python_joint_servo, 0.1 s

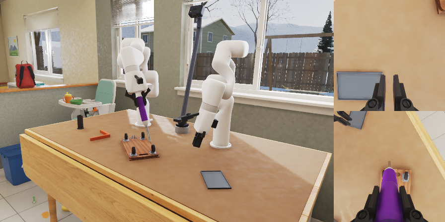R joints 34 14 5 95 18 55 -29, 501 96 293, 4 39 -92, 87 -46 -16, 31. L joints -15 -15 -1 150 23 39 -79, 433 396 142, 19 -20 -96, -72 -69 0, 12. Camera 1305 929 500, -76 -62 -21, -64 77 2
right.servo_j([0.598, 0.238, 0.093, 1.666, 0.316, 0.966, -0.514])
right.gripper.move(0.031)
left.servo_j([-0.262, -0.254, -0.012, 2.617, 0.397, 0.687, -1.376])
left.gripper.move(0.012)

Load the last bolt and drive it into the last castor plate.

right.servo_j([0.650, 0.267, 0.048, 1.590, 0.161, 1.046, -0.228])
right.gripper.move(0.000)
left.servo_j([-0.347, -0.186, 0.032, 2.454, 0.174, 0.802, -1.100])
left.gripper.move(0.030)
